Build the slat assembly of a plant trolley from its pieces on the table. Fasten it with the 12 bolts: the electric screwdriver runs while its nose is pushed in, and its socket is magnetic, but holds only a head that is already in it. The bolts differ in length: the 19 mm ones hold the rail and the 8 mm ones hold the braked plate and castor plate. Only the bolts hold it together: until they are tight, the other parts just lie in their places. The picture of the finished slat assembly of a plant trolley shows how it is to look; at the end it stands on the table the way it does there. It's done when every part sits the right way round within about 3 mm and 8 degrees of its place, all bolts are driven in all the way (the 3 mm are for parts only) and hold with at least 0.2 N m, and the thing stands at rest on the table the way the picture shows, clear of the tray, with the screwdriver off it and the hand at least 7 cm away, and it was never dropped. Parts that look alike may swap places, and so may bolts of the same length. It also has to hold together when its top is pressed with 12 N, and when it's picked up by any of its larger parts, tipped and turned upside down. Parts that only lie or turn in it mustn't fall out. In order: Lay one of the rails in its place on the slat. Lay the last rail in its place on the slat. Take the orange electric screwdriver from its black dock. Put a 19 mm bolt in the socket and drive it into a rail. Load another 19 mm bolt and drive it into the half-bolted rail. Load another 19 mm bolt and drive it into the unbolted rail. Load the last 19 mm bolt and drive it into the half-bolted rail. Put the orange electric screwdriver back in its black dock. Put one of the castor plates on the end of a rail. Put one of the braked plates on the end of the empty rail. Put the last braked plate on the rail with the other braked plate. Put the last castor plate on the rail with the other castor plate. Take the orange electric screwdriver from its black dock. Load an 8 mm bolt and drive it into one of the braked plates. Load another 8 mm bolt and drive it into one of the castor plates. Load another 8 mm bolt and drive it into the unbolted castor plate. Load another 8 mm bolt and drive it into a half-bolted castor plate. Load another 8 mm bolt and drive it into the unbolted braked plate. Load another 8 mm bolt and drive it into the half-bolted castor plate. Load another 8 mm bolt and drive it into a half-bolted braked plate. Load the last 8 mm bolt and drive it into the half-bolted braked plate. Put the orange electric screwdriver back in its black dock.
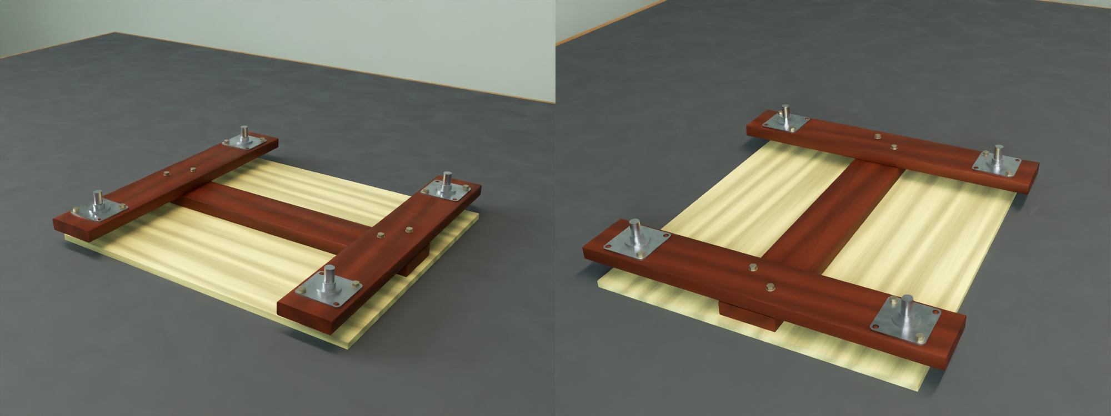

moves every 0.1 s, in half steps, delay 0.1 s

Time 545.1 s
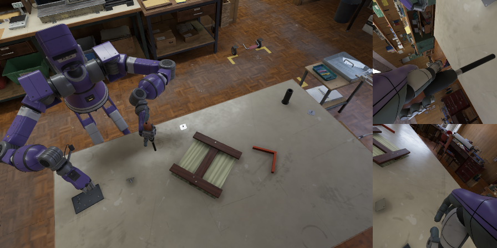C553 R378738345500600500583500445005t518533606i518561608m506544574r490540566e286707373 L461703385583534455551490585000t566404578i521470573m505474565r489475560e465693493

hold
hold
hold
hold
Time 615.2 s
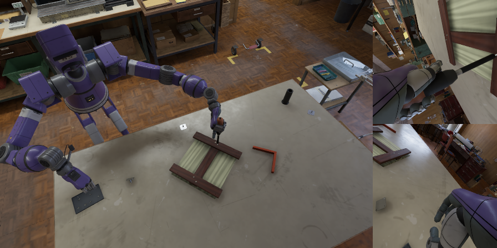C553 R378738345499600500584501445005t518533607i518561608m506543574r490541566e288712374 L543731409575534444563490577000t566404578i521470573m505474565r489476559e463704496

L503504496
L500504500
L500502500
L499502498
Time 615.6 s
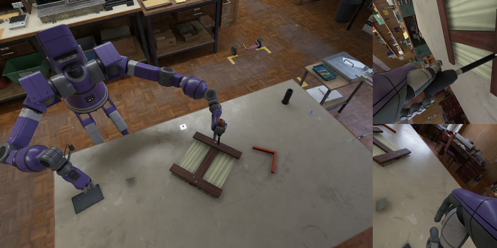C553 R378738345499600500584501445005t518533607i518561608m506543574r490541566e288712374 L544732408575534444563490577000t566404578i521470573m505474565r489476559e463704492

hold
hold
L500502500
hold
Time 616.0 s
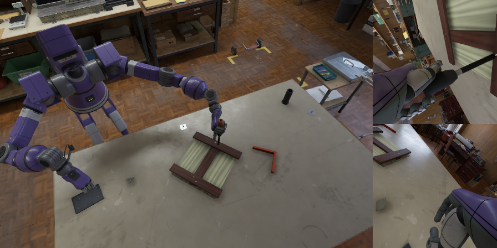C553 R378738345499600500584501445005t518533607i518561608m506543574r490541566e288712374 L544732408575534444563490577000t566404578i521470572m505474565r489476559e463704492

hold
hold
hold
hold
L500502500
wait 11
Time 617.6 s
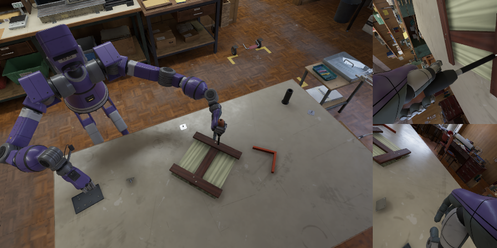C553 R378738345499600500584501445005t518533607i518561608m506543574r490541566e288712374 L544732408575535444563489577000t566404578i521470572m505474565r489476559e463704492

hold
L499502503
hold
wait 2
L498502501
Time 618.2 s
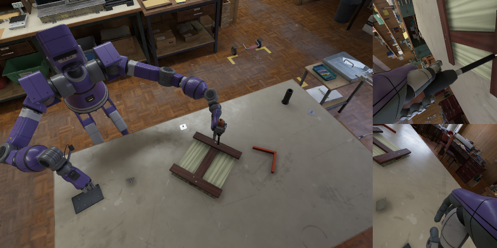C553 R378738345499600500584501445005t518533607i518561608m506543574r490541566e288712374 L544732408575534444563490577000t565404578i521470573m505474565r489476559e463704492

hold
hold
hold
hold
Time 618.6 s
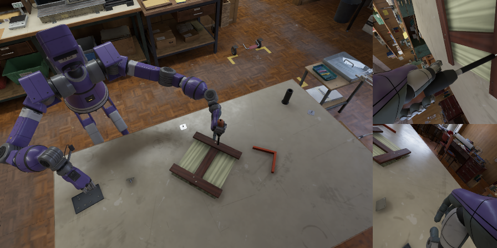C553 R378738345499600500584501445005t518533607i518561608m506543574r490541566e288712374 L544733408575534444563489577000t565404578i521470573m505474565r489476559e463705493

L500498500
L504500498
L503500496
hold
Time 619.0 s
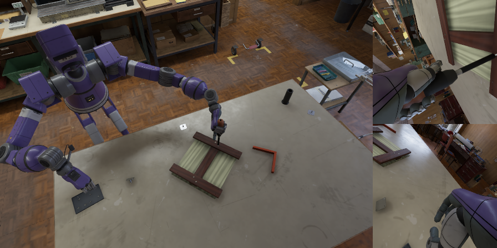C553 R378738345499600500584501445005t518533607i518561608m506543574r490541566e288712374 L544733408575534444563490577000t565404578i521470572m505474565r489476559e463705492

hold
hold
hold
hold
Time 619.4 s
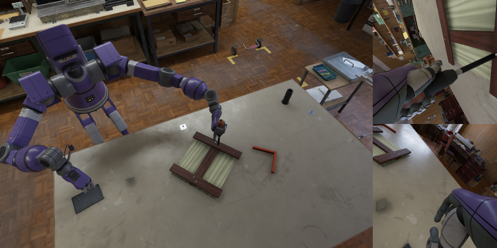C553 R378738345499600500584501445005t518533607i518561608m506543574r490541566e288712374 L544733408575534444563490577000t565404578i521470572m505474565r489476559e463705491

hold
hold
L500502500
L502504499
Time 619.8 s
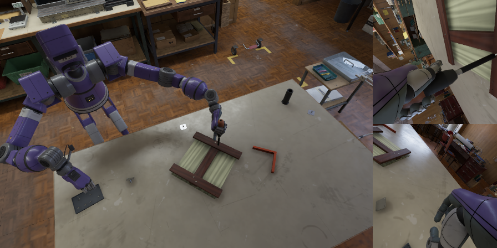C553 R378738345499600500584501445005t518533607i518561608m506543574r490541566e288712374 L544733408575534444563490577000t565404578i521470572m505474565r489476559e463705491

L502508499
L500508500
L498510501
L501508502
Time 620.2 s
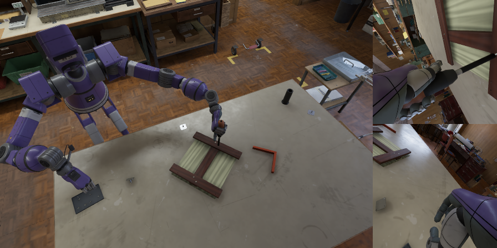C553 R378738345499600500584501445005t518533607i518561608m506543574r490541566e288712374 L545735408575534444563490577000t565404578i521470572m505474565r489476559e463705490

L500508500
L500512500
L500512500
L500510500
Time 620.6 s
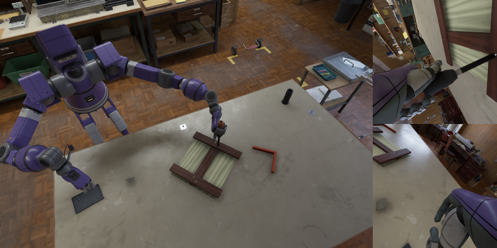C553 R378738345499600500584501445005t518533607i518561608m506543574r490541566e288712374 L545736408575535444563490577000t565404578i521470572m505474565r489476559e462706489

hold
hold
hold
hold
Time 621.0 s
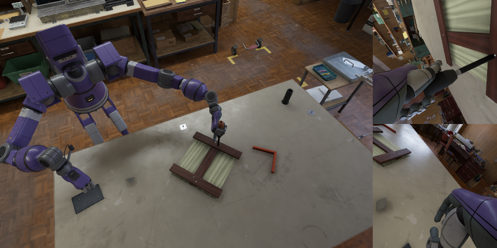C553 R378738345499600500584501445005t518533607i518561608m506543574r490541566e288712374 L545736408575535444563490577000t565404578i521470572m505474565r489476559e462706489

hold
hold
hold
hold
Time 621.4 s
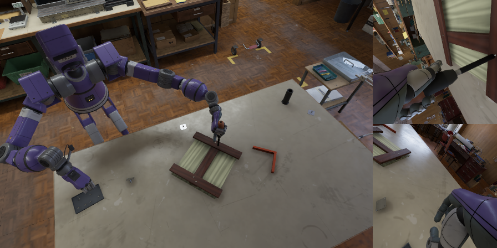C553 R378738345499600500584501445005t518533607i518561608m506543574r490541566e288712374 L545736408575535444563490577000t565404578i521470572m505474565r489476559e462706489

hold
hold
hold
L500508500
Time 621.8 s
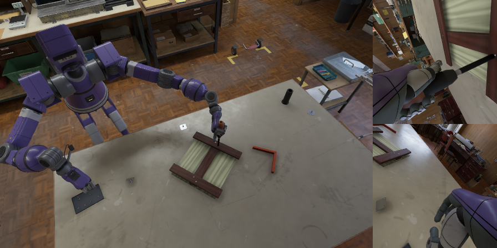C553 R378738345499600500584501445005t518533607i518561608m506543574r490541566e288712374 L545736408575535444563490577000t565404578i521470572m505474565r489476559e462706489

L500510500
hold
hold
hold
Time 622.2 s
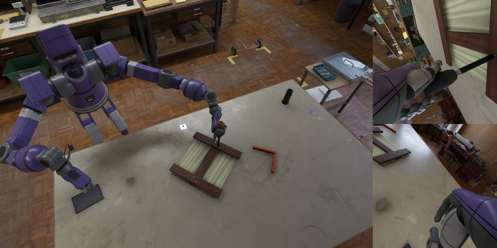C553 R378738345499600500584501445005t518533607i518561608m506543574r490541566e288712374 L545737408575535444563490577000t565404578i521470572m505474565r489476559e462706489

hold
hold
hold
hold
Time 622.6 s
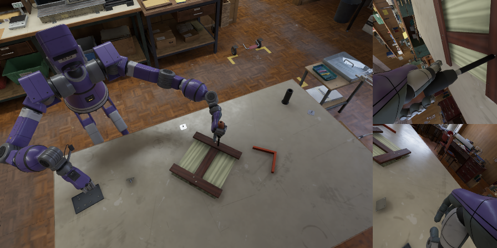C553 R378738345499600500584501445005t518533607i518561608m506543574r490541566e288712374 L545737408575535444563490577000t565404578i521470572m505474565r489476559e462706489

L501508502
hold
hold
L500510500
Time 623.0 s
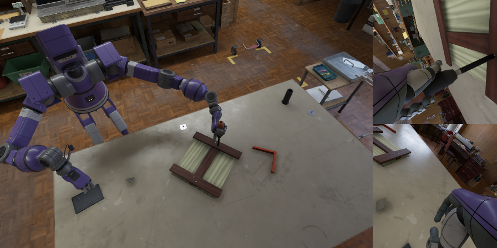C553 R378738345499600500584501445005t518533607i518561608m506543574r490541566e288712374 L545737408575535444563490577000t565404578i521470572m505474565r489476559e462706489

hold
hold
hold
hold
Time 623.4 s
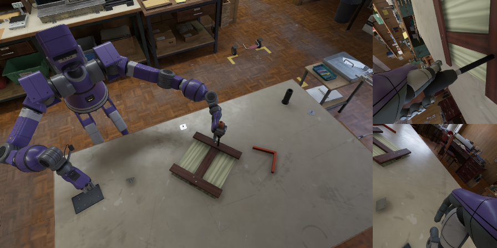C553 R378738345499600500584501445005t518533607i518561608m506543574r490541566e288712374 L545737408575535444563490577000t565404578i521470572m505474565r489476559e462706489

hold
L500510500
hold
hold
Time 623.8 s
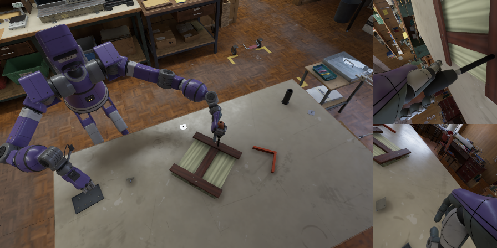C553 R378738345499600500584501445005t518533607i518561608m506543574r490541566e288712374 L545737408575535444563490577000t565404578i521470572m505474565r489476559e462706489

hold
hold
hold
hold
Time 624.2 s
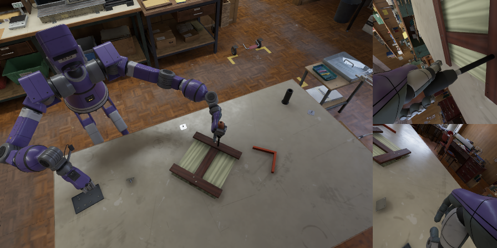C553 R378738345499600500584501445005t518533607i518561608m506543574r490541566e288712374 L545737408575535444563490577000t565404578i521470572m505474565r489476559e462706489

hold
hold
L500510500
hold
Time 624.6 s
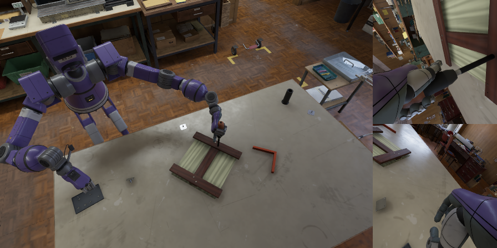C553 R378738345499600500584501445005t518533607i518561608m506543574r490541566e288712374 L545737408575535444563490577000t565404578i521470572m505474565r489476559e462706489

hold
hold
hold
hold
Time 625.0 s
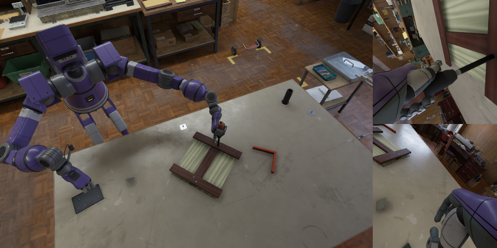C553 R378738345499600500584501445005t518533607i518561608m506543574r490541566e288712374 L545737408575535444563490577000t565404578i521470572m505474565r489476559e462706488

hold
hold
hold
hold
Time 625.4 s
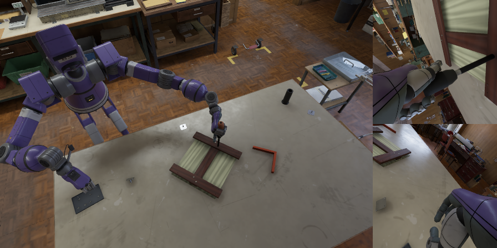C553 R378738345499600500584501445005t518533607i518561608m506543574r490541566e288712374 L545737408575535444563490577000t565404578i521470572m505474565r489476559e462706488

L500510500
hold
hold
hold
